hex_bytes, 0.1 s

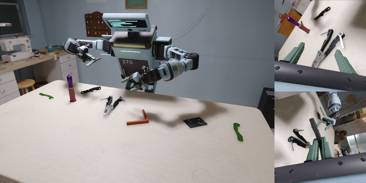R -315 315 1281, 82 32 -47, 16 -92 -35, 10. L -62 435 1080, -76 48 43, 61 76 23, 81. Base. Camera 601, 0 40 91, 100 0 0

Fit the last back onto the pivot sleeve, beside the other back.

7E98629287478727AEFFF87D7307618837E189D5C5800800800
